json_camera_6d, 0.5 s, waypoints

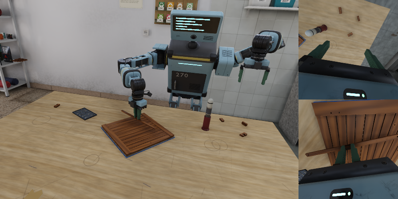R -74 104 1178, -4 91 42, 73 31 -61, 17. L 563 -102 1058, -4 91 40, 97 13 -20, 110. Base. Camera 646, 4 -91 -41
{"right": {"position": [-0.074, 0.104, 1.178], "rotation": [0.684, -0.277, 0.675, 0.728, 0.312, -0.610], "gripper": 0.017}, "left": {"position": [0.563, -0.102, 1.058], "rotation": [0.233, -0.385, 0.893, 0.971, 0.132, -0.197], "gripper": 0.110}, "base": [0.000, 0.000, 0.000]}

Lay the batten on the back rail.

{"right": {"position": [-0.074, 0.147, 1.112], "rotation": [0.812, -0.206, 0.547, 0.583, 0.357, -0.730], "gripper": 0.009}, "left": {"position": [0.564, -0.101, 1.058], "rotation": [0.233, -0.386, 0.893, 0.971, 0.133, -0.197], "gripper": 0.110}, "base": [0.000, 0.000, 0.000]}
